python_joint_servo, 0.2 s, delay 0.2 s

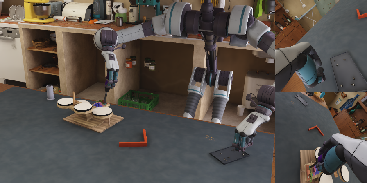R joints 49 69 -14 122 71 -72 -12, 619 -380 951, 9 -21 -97, 71 70 -8, 24, tips 22 37 153, 33 80 154, 9 83 153. L joints 72 59 -47 96 66 -56 3, 781 362 830, 0 0 -100, -91 42 0, 0, tips 24 -44 134, 27 -72 136, 9 -54 93. Torso joints 420. Base. Camera 2017 472 1547, -84 -41 -37, -44 90 0
right.servo_j([0.848, 1.212, -0.246, 2.138, 1.240, -1.262, -0.209])
right.gripper.move(0.024)
right.move_thumb(0.022, 0.037, 0.153)
right.move_index(0.033, 0.080, 0.154)
right.move_middle(0.009, 0.083, 0.153)
left.servo_j([1.252, 1.023, -0.812, 1.675, 1.153, -0.981, 0.054])
left.gripper.move(0.000)
left.move_thumb(0.024, -0.044, 0.134)
left.move_index(0.027, -0.072, 0.136)
left.move_middle(0.009, -0.054, 0.093)
torso.move(0.420)
base.move(0.000, 0.000, 0.000)

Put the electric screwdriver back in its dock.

right.gripper.move(0.010)
right.move_thumb(0.023, 0.063, 0.144)
right.move_index(0.031, 0.072, 0.152)
right.move_middle(0.008, 0.066, 0.146)
